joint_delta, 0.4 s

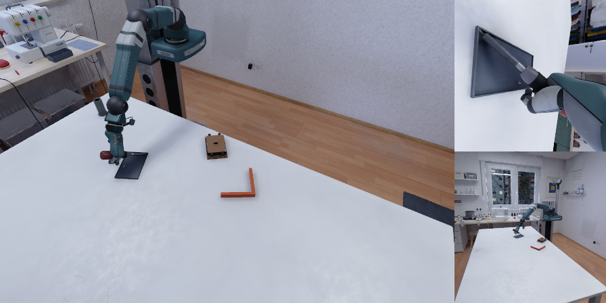R joints 76 70 64 5 -59, 218 -729 33, -43 -40 -81, 83 -53 -18, 0, tips 35 65 102, 21 40 65, 5 40 64. Torso joints 641. Base. Camera 942 -1101 780, -31 63 -71, 89 46 2

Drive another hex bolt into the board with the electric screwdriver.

R501498505494500500t500501500i501509494m501505495 B500500500
